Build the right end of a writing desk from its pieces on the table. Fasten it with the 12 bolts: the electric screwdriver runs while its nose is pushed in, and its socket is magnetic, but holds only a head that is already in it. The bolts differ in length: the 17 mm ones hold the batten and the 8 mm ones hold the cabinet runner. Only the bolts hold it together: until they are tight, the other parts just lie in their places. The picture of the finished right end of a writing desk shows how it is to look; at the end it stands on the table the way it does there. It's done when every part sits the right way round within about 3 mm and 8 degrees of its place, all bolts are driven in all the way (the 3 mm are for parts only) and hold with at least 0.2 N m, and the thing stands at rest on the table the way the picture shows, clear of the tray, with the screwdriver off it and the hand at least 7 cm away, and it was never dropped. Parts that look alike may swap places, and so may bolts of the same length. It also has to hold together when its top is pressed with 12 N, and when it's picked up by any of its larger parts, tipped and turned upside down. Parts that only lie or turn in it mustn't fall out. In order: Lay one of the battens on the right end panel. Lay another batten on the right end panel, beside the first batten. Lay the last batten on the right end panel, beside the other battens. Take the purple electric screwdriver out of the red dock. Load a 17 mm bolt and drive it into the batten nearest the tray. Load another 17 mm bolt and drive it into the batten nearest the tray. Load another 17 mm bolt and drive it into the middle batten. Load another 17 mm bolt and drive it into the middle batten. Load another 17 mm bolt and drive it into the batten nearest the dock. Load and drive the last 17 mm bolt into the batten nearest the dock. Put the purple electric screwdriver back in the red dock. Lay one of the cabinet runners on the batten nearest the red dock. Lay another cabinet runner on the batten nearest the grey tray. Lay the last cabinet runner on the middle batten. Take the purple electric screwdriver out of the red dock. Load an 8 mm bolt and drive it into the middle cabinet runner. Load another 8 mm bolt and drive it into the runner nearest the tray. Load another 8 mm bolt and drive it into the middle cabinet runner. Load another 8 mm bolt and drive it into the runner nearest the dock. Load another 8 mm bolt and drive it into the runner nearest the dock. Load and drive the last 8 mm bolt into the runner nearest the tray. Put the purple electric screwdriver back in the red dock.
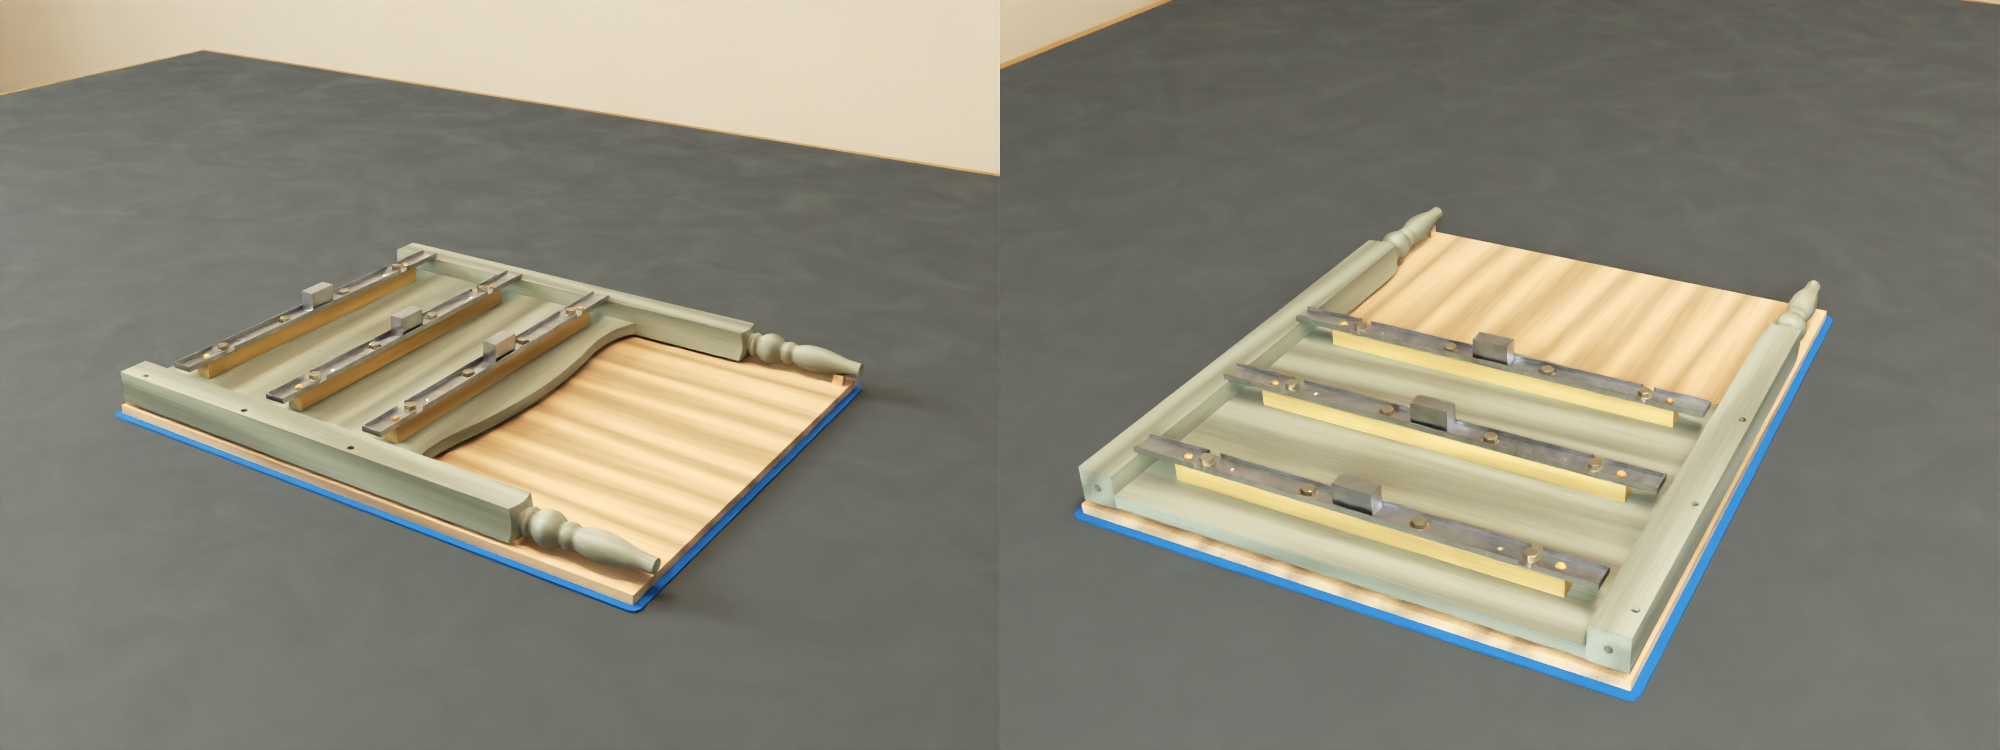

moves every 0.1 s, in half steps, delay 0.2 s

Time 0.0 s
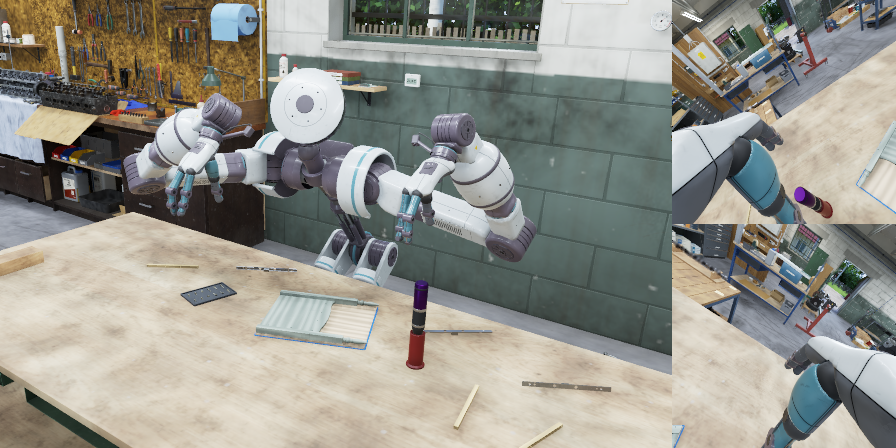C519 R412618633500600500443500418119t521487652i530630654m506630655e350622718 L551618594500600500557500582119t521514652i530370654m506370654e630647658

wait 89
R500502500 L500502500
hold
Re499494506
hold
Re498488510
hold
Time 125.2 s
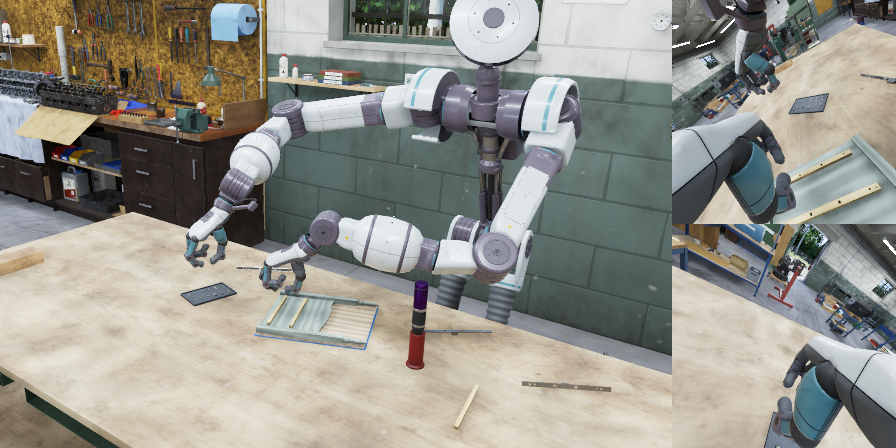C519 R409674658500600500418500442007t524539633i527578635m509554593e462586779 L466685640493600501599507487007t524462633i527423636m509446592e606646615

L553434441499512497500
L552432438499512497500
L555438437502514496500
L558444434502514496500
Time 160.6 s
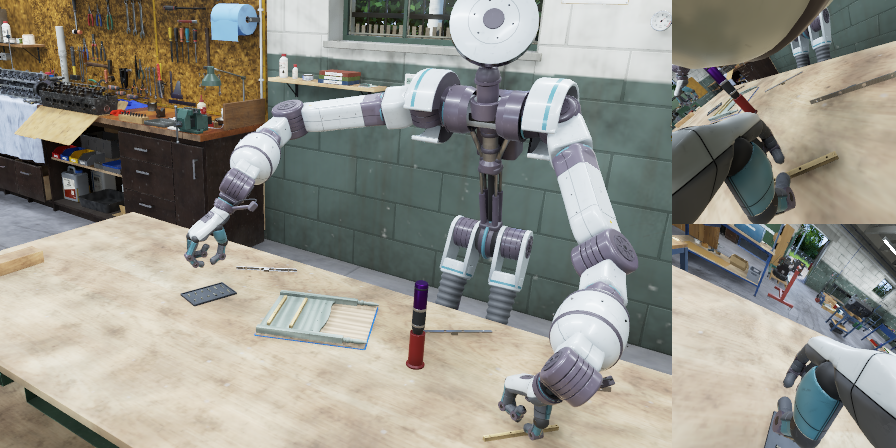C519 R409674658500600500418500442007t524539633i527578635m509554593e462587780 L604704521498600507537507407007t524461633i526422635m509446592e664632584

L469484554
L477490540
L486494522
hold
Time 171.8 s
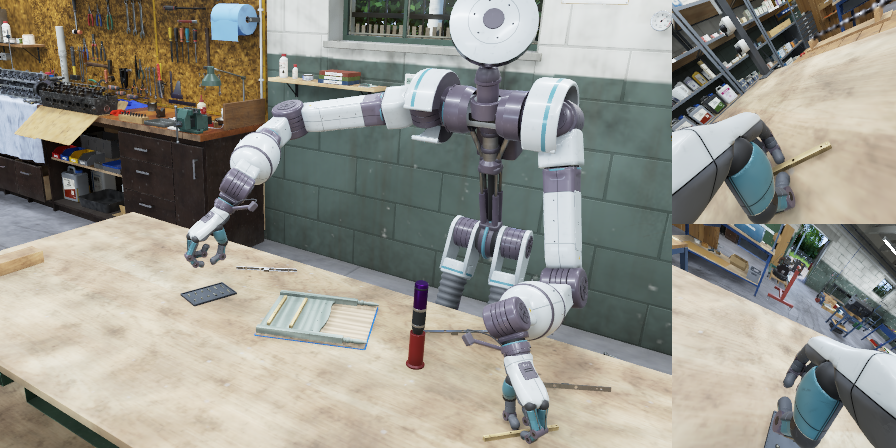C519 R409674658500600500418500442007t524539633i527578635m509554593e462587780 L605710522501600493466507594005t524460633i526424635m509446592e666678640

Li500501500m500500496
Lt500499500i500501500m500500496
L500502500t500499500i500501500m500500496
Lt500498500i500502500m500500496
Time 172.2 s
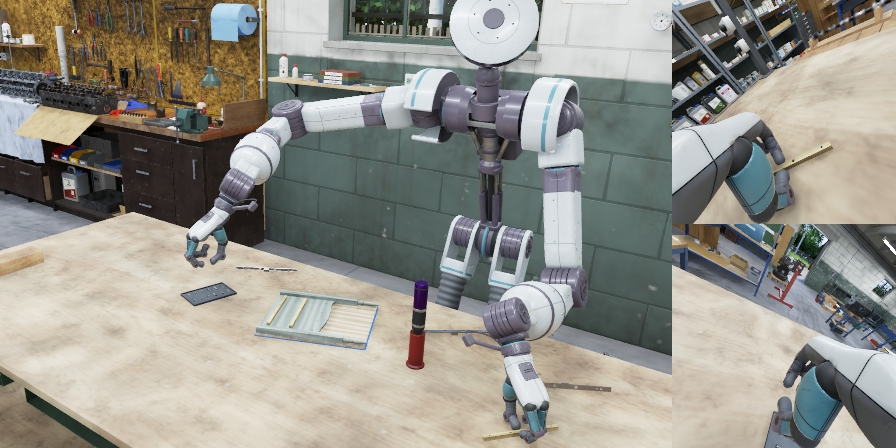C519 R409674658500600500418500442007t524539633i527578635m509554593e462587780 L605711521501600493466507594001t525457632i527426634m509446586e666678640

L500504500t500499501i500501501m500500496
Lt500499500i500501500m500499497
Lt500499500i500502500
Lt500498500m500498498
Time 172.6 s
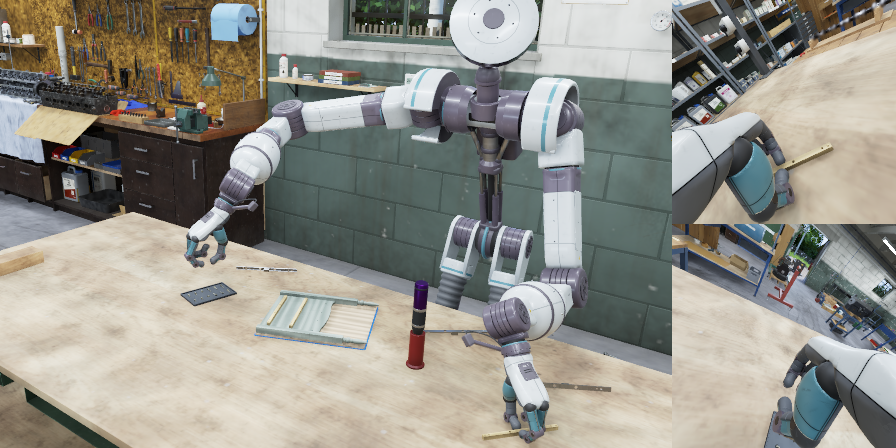C519 R409674658500600500418500442007t524539633i527578635m509554593e462587780 L605711521501600493466507594000t525456631i527428634m509446581e666678640

Lm500499499
hold
Li500502500
hold
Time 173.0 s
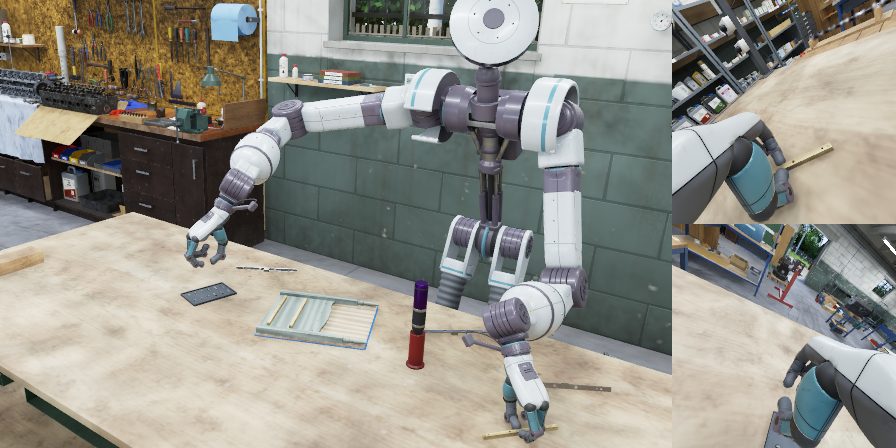C519 R409674658500600500418500442007t524539633i527578635m509554593e462587780 L605711521501600493466507594000t525455631i527429634m509444580e666678640

hold
Lt500498500
hold
Le389520571
Lt500498500
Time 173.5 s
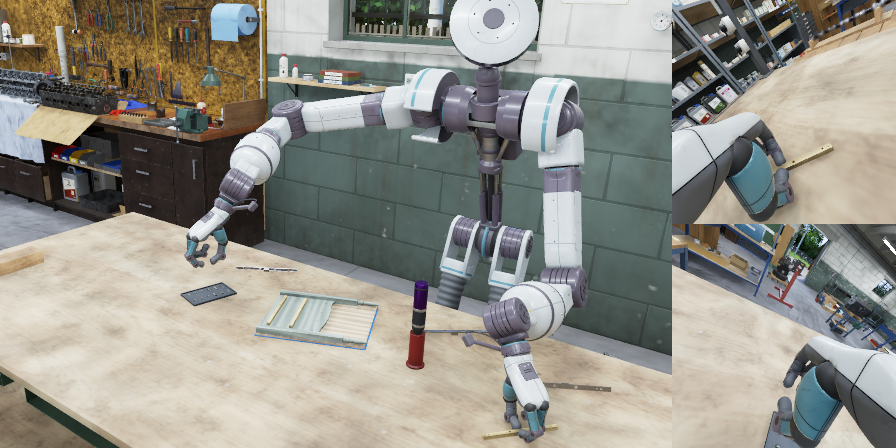C519 R409674658500600500418500442007t524539633i527578635m509554593e462587780 L605711521501600493466507594000t525455632i527429634m509444580e666678640

Lt500497500i500503499
L500496504e493502506
L500484504e515500491
L494462508498502499500e533496480
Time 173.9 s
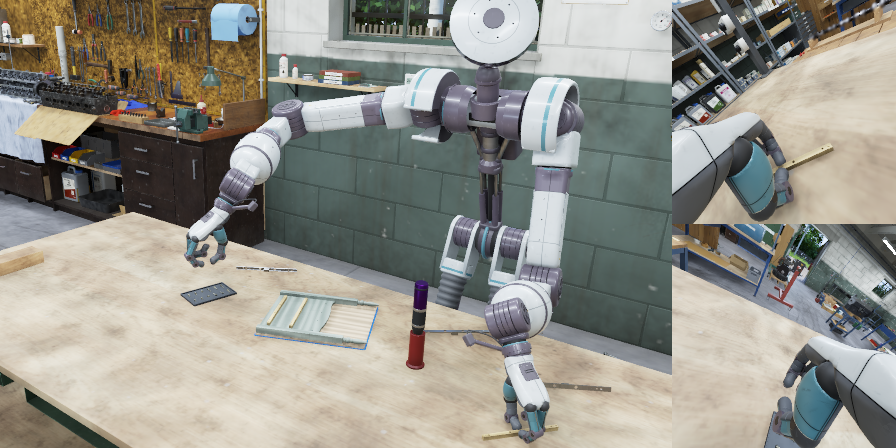C519 R409675658500600500418500442007t524539633i527578635m509554593e462587780 L605710521501600493466507594000t525454632i527429635m509444580e653680649

L484440517498506499500t500497499e551490464
L472424527496510500500e559488461
L466416537493514501500e541492477
L460414545491518500500
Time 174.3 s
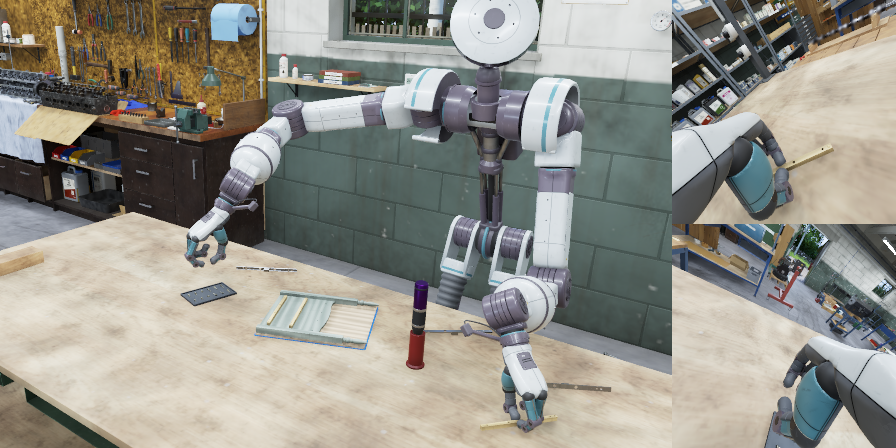C519 R409674658500600500418500442007t524539633i527578635m509554593e462586780 L602701524501600491468509594000t524454633i527429635m509444580e662679643

L456414553491522500500
L456416555489524500500
L456416555488526501500e513500499
L456416555488526501500
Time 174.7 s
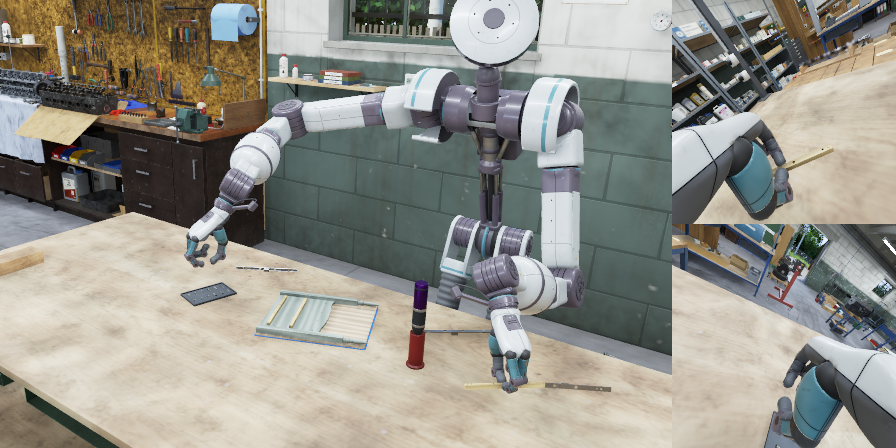C519 R409674658500600500418500442007t524539633i527578635m509554593e462586780 L595685532500599485480515597000t524454633i527429635m509444580e665679643

L456418553488524501500
L456418553488524501500
L455418552489526500500e499492482
L451424555492528499500
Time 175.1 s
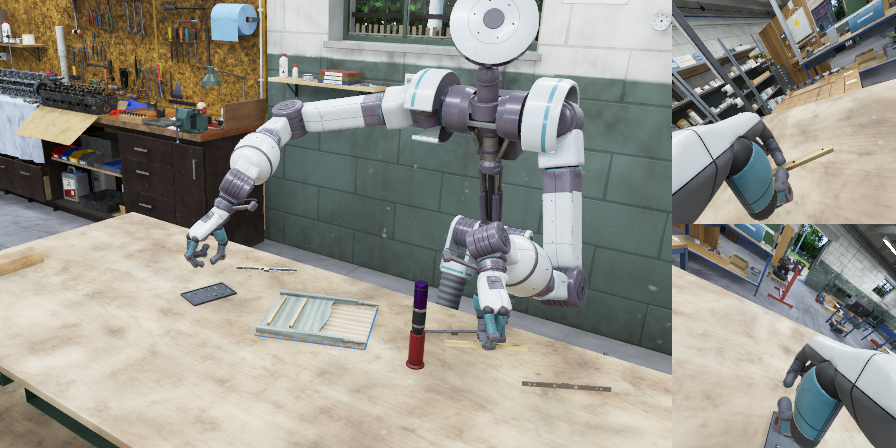C519 R409674658500600500418500442007t524539633i527578635m509554593e462587780 L584665545496597475499525597000t524454633i527429635m509444580e666679643

L448432556492528499500
L443442562494530499500t501497499
L439448567496534498500e480492476
L435452571499536497500
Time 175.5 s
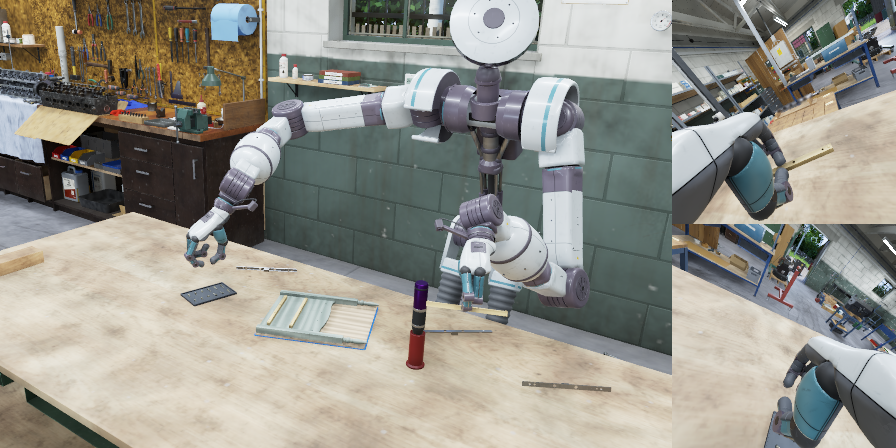C519 R409674658500600500418500442007t524539633i527578635m509554593e462586779 L573650556491595469519532593000t524454633i527429635m509444580e664677639

L435456571500536496500
L432458572500536496500
L432462572500536496500e464486477
L432476572500536496500
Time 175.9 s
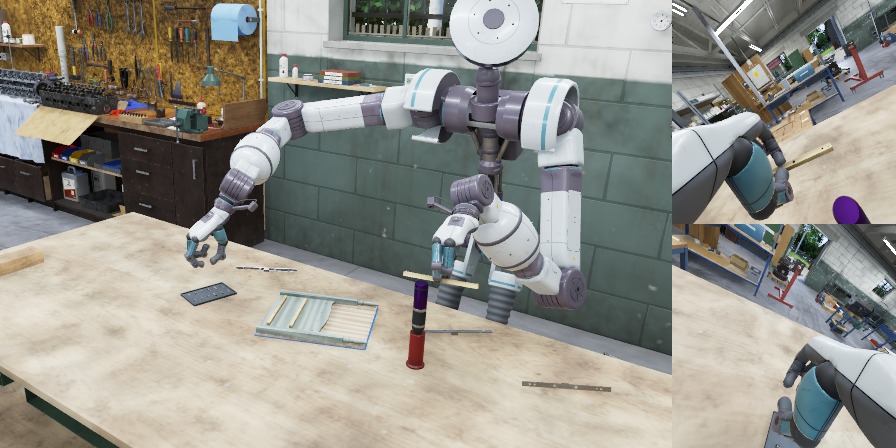C519 R409674658500600500418500442007t524539633i527578635m509554593e462587780 L561641569487594469539533586000t525454633i527429635m509444580e660676635

L435490571499536497500
L434510573499536497500e494492484
L434524573499536497500
L435536571499536497500
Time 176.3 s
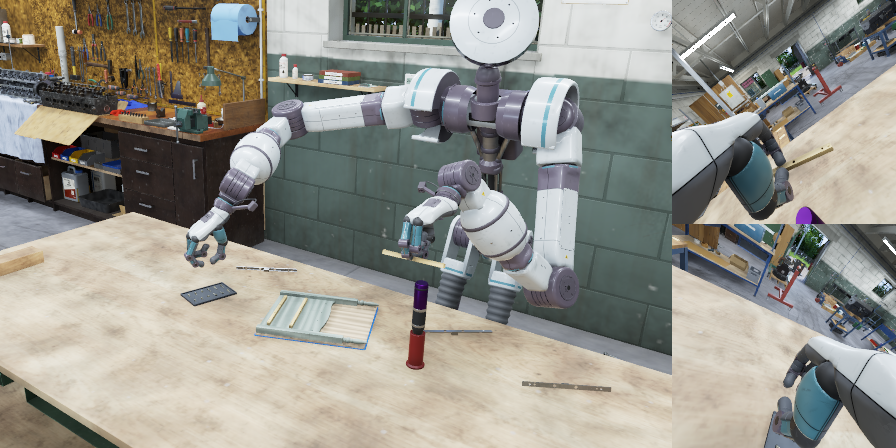C519 R409674658500600500418500442007t524539633i527578635m509554593e462587779 L545636586482594472564533570000t525454633i527429635m509444580e653673630

L432540572501538498500e496502505
L432542572501536498500
L433546571502536496500
L436554568502534495500
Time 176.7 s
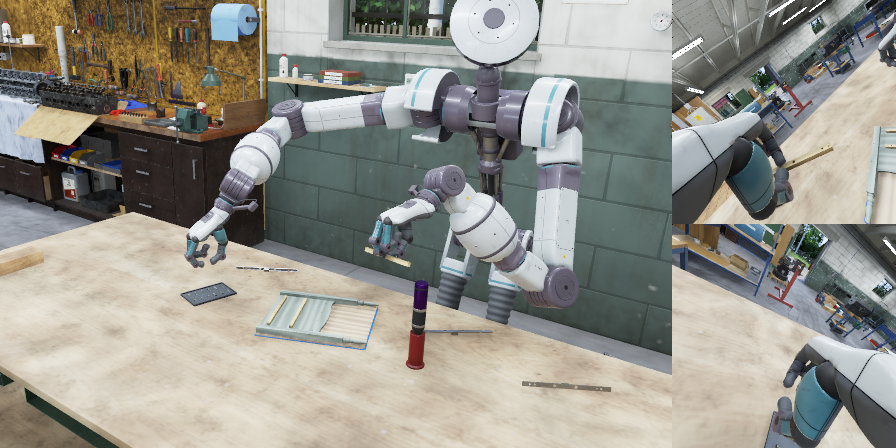C519 R409674658500600500418500442007t524539633i527578635m509554593e462587779 L533642600479595475579531553000t525454633i527429635m509444580e652673631

L442562561504532495500
L446572557505528494500
L450578552509526491500e496486474
L452580548509526491500e495478458
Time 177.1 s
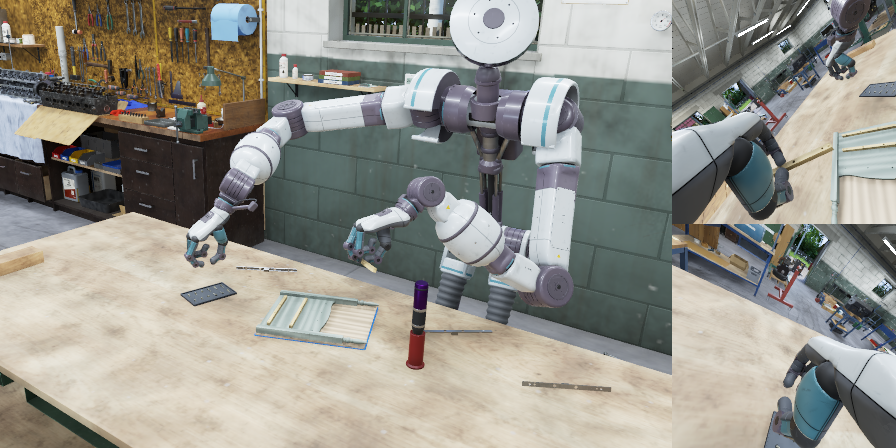C519 R409674658500600500418500442007t524539633i527578635m509554593e462586779 L518655616478596482591527531000t525454633i527429635m509444580e648673632

L453582545509526491500
L451584550509526489500
L448580551509526489500
L449582549509526491500
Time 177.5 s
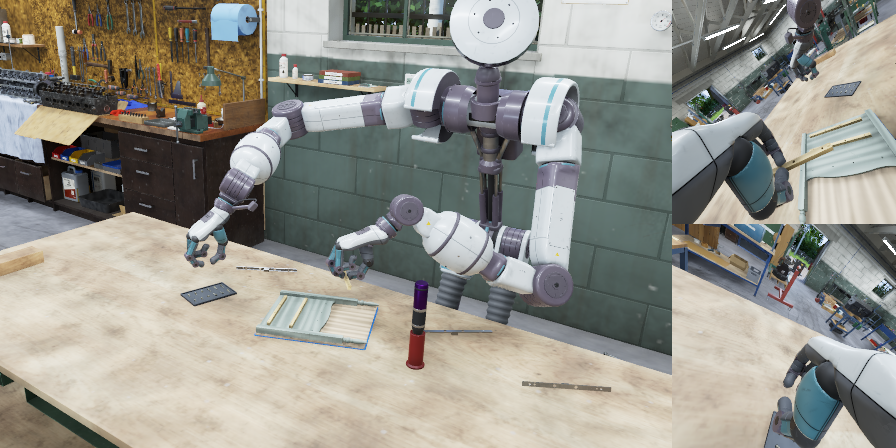C519 R409674658500600500418500442007t524539633i527578635m509554593e462587779 L508672627484598491597518514000t525454633i527429635m509444580e645670627

L453584547509524491500
L458578540508520493500
L465572533507516494500
L476562524504510495500
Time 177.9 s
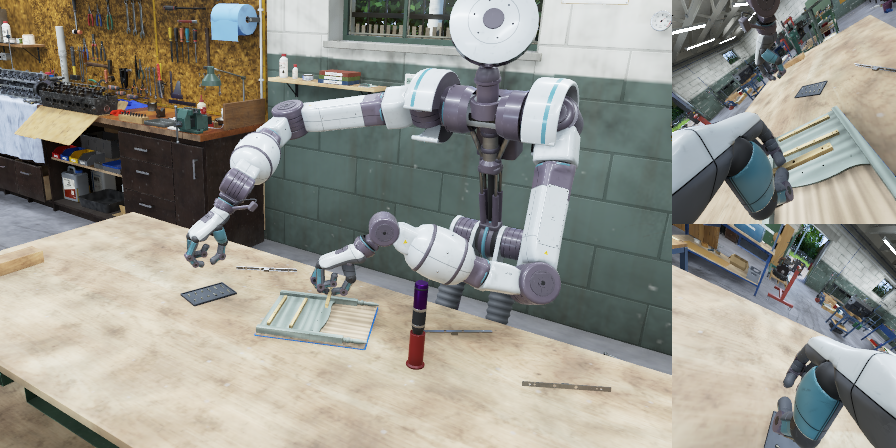C519 R409674658500600500418500442007t524539633i527578635m509554593e462586780 L498689637491600498600509497000t525454633i527429635m509444580e636669629

L484550517503506499500
L491534511
L498524505
L499512502500500500500
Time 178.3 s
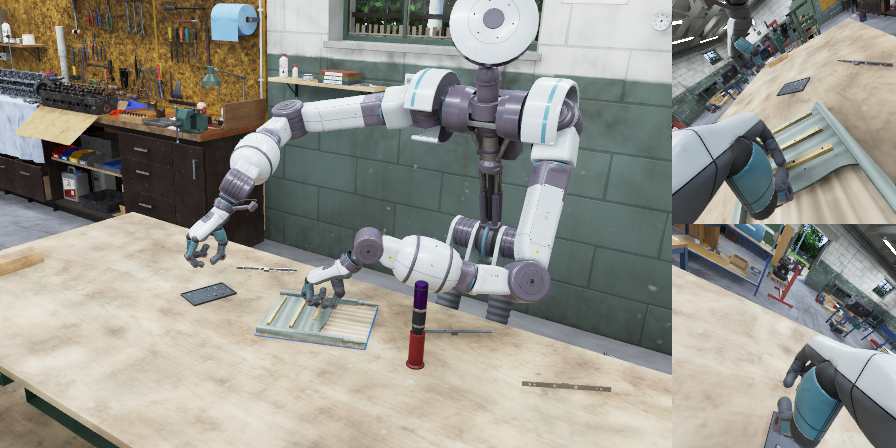C519 R409674658500600500418500442007t524539633i527578635m509554593e462587780 L493700642494600501599507491000t525454633i527429635m509444580e633670631

hold
hold
hold
hold
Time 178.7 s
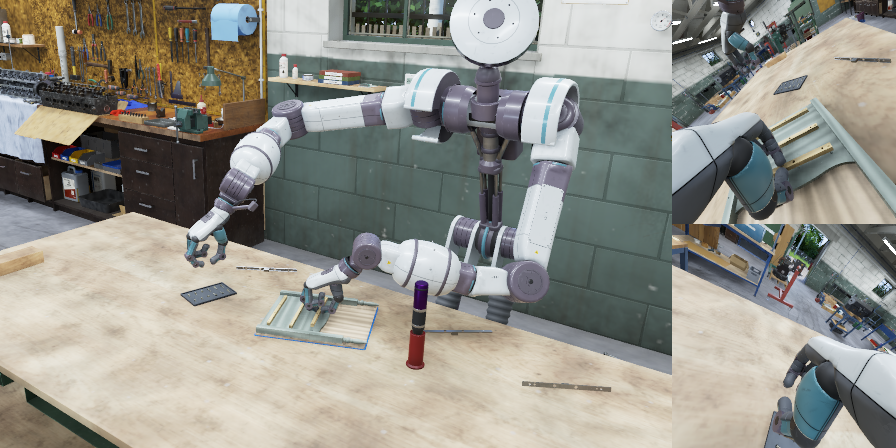C519 R409674658500600500418500442007t524539633i527578635m509554593e462586780 L493703643493600501599507490000t525454633i527429635m509444580e633670632

Lt501497498
hold
hold
Lt500497499
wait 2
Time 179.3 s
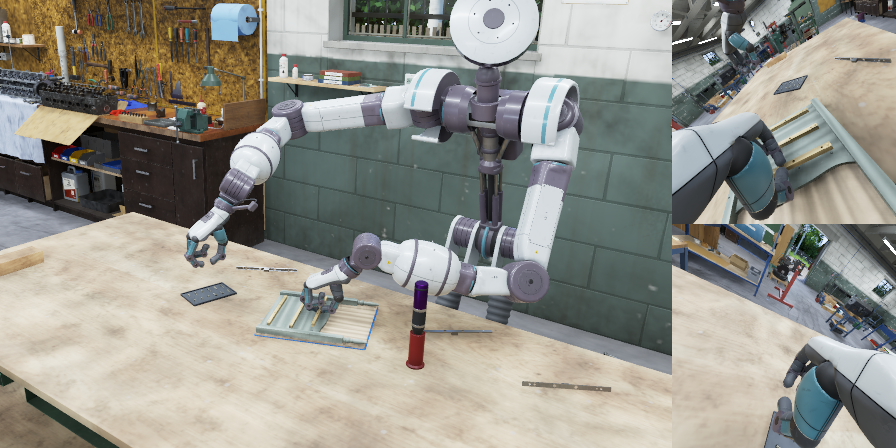C519 R409674658500600500418500442007t524539633i527578635m509554593e462587780 L493703643493600502599507490000t525453632i527429635m509444580e633670632

L501506498
L501510498500498500500
L500510500
L500504500
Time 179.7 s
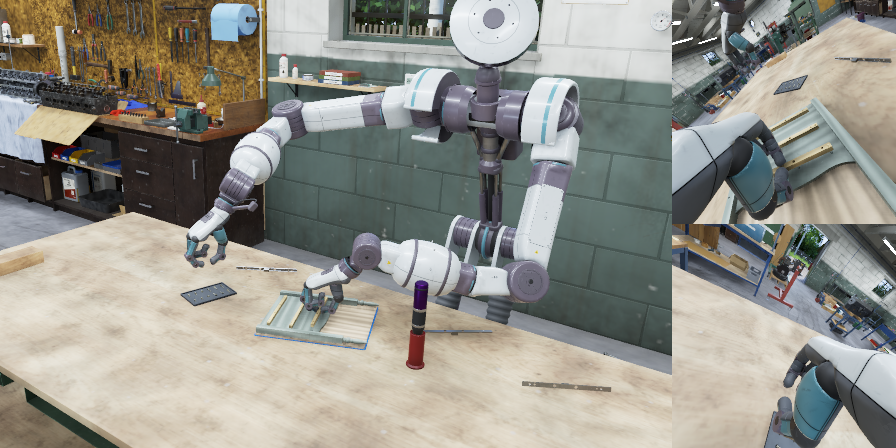C519 R409674658500600500418500442007t524539633i527578635m509554593e462586780 L493704642493600501599507490000t525453632i527429635m509444580e634670632

L500504500
L500504500
L499504502
L499502502
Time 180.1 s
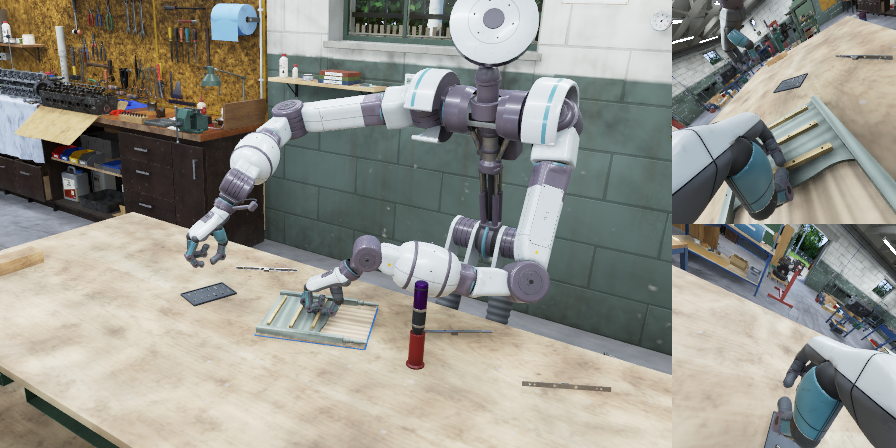C519 R409674658500600500418500442007t524539633i527578635m509554593e462587780 L493706643493600502599507491000t525453632i527429635m509444580e634671633

L501504503
L500504500
L500504496
L499504493
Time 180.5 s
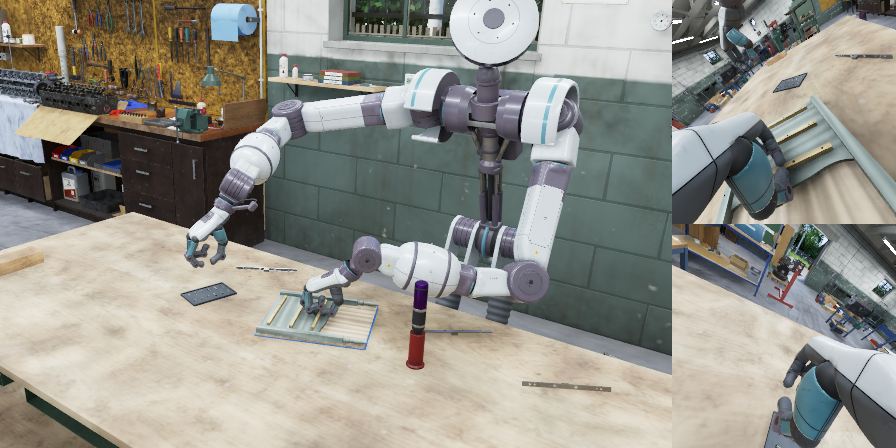C519 R409674658500600500418500442007t524539633i527578635m509554593e462586780 L493706643493600501599507491000t525453632i527429635m509444580e634671633

hold
L501504498
L500504500
L501504503
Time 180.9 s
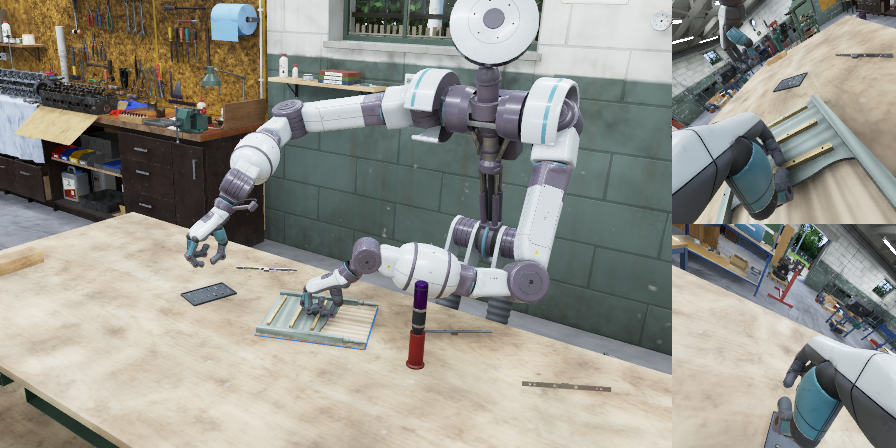C519 R409674658500600500418500442007t524539633i527578635m509554593e462587780 L493707642493600501599507491000t525453632i527429635m509444580e634671633

hold
L500504500
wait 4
Le500508515
hold
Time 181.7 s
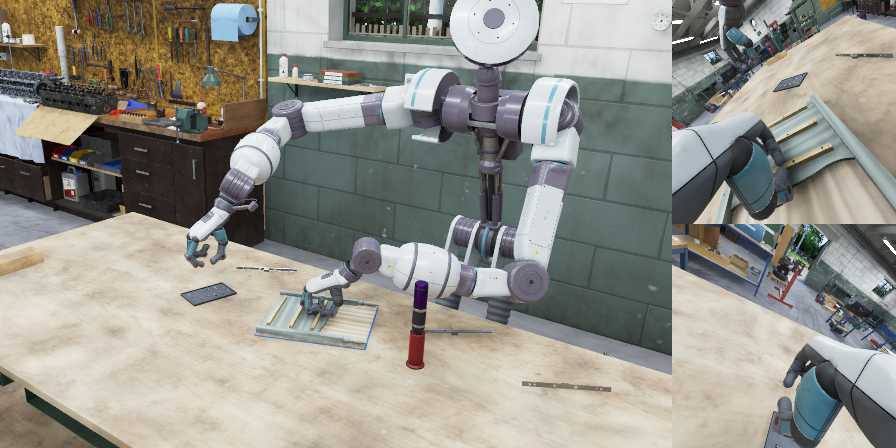C519 R409674658500600500418500442007t524539633i527578635m509554593e462587780 L493707642493600502599507491000t525453632i527429635m509444580e634671633

hold
hold
Li501502500
Lt500499500i500501500
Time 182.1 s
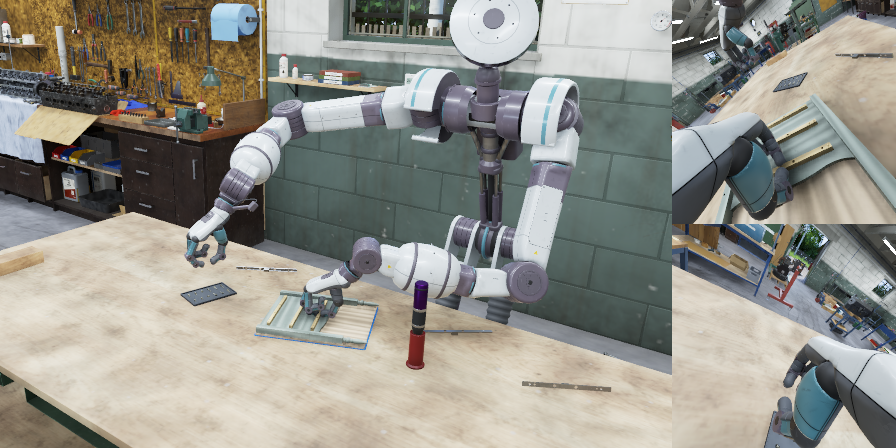C519 R409674658500600500418500442007t524539633i527578635m509554593e462587780 L493707642493600501599507491000t525453632i527429635m509444580e634672635

Lt500501500i500499500
hold
Lt500501500i500499500
Lt500502500i500499500
L500502500t500503500i499497500
